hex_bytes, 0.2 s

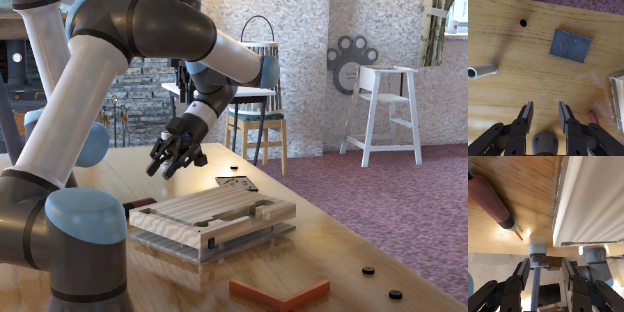R -163 395 1585, -50 64 -58, 73 -4 -68, 51. L -131 274 1968, -1 100 -1, 44 -1 -90, 41. Camera 525, 0 22 98, 100 -2 0

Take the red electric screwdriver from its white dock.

8C461B7C97F56F57B76878047F67FA800800800868
